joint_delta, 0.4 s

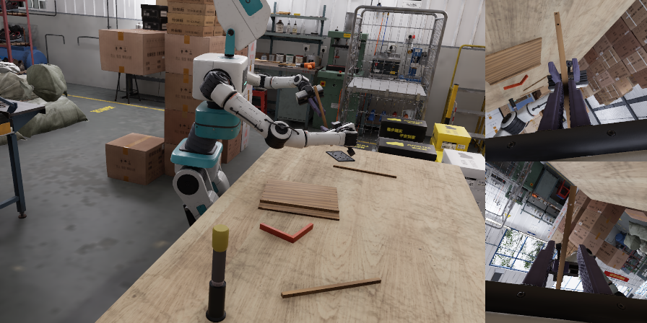R joints 58 18 -51 51 -46 80 69, 539 28 218, -22 97 -10, -90 -24 -38, 40. L joints 55 60 -54 115 102 -39 128, 506 80 269, 39 -83 -40, 90 23 38, 10. Torso joints 341. Base. Camera 295 -1782 678, -7 94 -35, 99 10 7

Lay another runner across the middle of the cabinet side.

R495484493514493473506500 L500500500500500500500490
